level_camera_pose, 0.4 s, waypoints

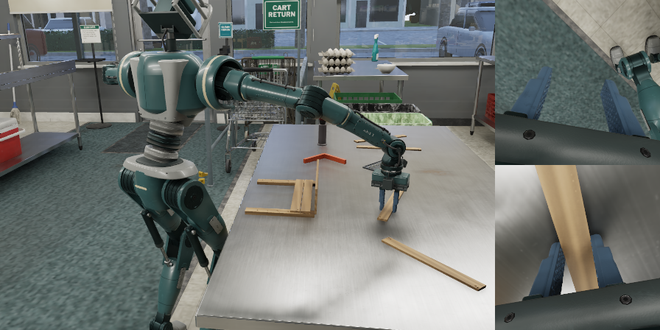R 450 617 1377, 0 100 0, 88 0 -47, 30. L -317 477 2119, 0 100 0, 37 0 -93, 56. Base. Camera 631, -1 32 95, 100 2 0
R613654594500600500588500453030 L421619780500600500537500407056 B500500500

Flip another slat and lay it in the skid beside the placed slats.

R608640600500600500591500458000
